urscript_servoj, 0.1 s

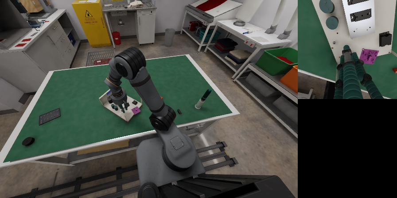R joints -14 -28 27 119 -10 40 -42, 447 254 68, -1 0 -100, 96 -28 -1, 20. Torso joints 681. Base. Camera 12 153 747, 58 -13 -80, -22 -98 0
servoj([-0.2517, -0.4894, 0.4772, 2.0709, -0.1779, 0.6970, -0.7320])
rq_move(215)
set_torso([0.681])
set_base([0.000, 0.000, 0.0000])

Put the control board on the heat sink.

servoj([-0.2433, -0.4837, 0.4642, 2.0836, -0.1773, 0.6971, -0.7138])
rq_move(166)
